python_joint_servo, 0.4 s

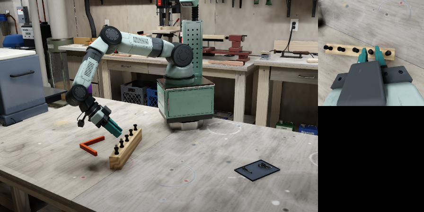R joints 82 70 40 77 -8 73 -129, 321 -383 128, 12 67 -73, 98 -19 -1, 25. Camera 1541 -449 627, -93 19 -31, 21 98 -3
arm.servo_j([1.430, 1.225, 0.693, 1.341, -0.146, 1.274, -2.249])
arm.gripper.move(0.025)

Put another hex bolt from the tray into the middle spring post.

arm.servo_j([1.520, 1.127, 0.738, 1.557, -0.021, 1.026, -2.060])
